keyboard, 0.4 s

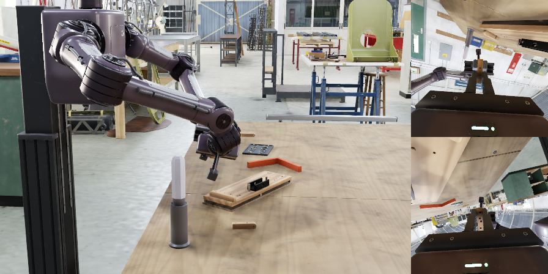R 20 385 1467, -13 42 90, -98 -20 -4, 13. L 23 365 1499, 3 5 -100, 98 20 4, 12. Base. Camera 1265, 0 22 97, 100 0 0

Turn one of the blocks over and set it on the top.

R> w1 x13 L> w1 x12 B 0 80 0.0
